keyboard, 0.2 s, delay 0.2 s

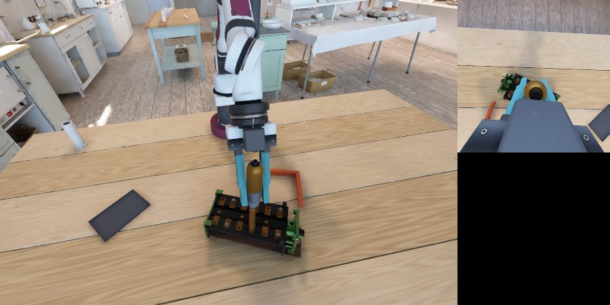R 34 323 236, 6 89 -45, -99 0 -12, 29. Camera 539, -3 66 75, 100 4 0

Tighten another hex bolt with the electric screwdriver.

> f3 x29
